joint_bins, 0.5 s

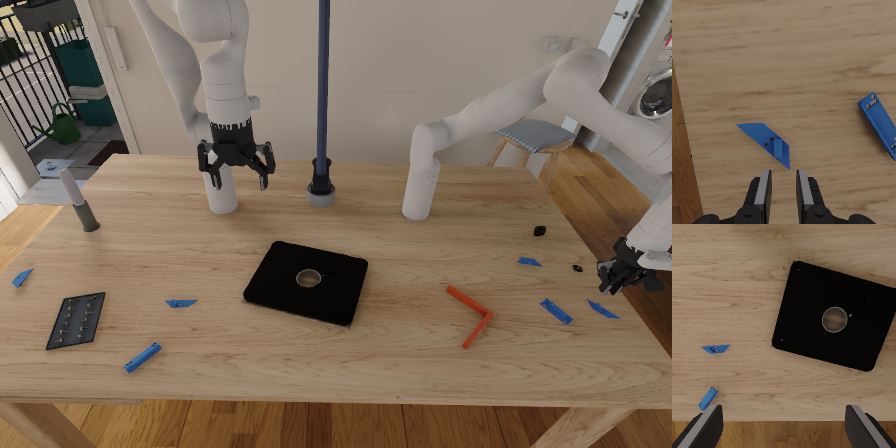R joints -5 18 -43 82 12 84 143, 432 -155 348, 0 0 -100, 0 100 0, 85. L joints -32 50 29 75 -25 62 68, 457 749 91, -1 0 -100, -7 -100 1, 19. Camera 1072 28 783, -77 2 -64, 0 100 4

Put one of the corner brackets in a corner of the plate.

128 128 128 128 128 128 128 255 127 143 127 130 118 113 129 57
